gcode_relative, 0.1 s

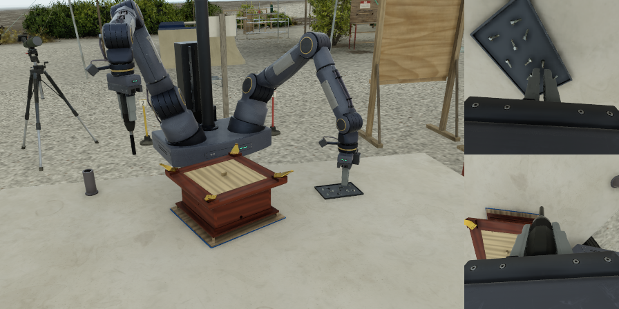R 359 -422 357, 1 0 -100, -95 -31 -1, 31. L 529 287 32, 1 0 -100, -60 80 0, 6. Base. Camera 1470 -656 659, -83 42 -37, 47 88 -3

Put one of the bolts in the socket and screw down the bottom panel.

T1 G91 G1 X0.0 Y0.0 Z0.0 A0.0 B0.0 C0.0 S21.3
T2 G91 G1 X-0.6 Y-0.2 Z-1.3 A0.0 B0.0 C0.5 S7.8
